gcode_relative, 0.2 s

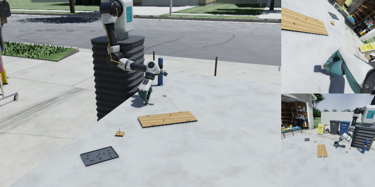R 366 -369 25, 0 1 -100, -13 -99 -1, 0, tips 16 42 122, 17 54 123, 7 45 63, -10 43 56, -22 42 51. Base. Camera 1023 -1856 692, -40 85 -35, 91 42 -1

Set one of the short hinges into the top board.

G91 G1 X-0.6 Y-0.4 Z17.4
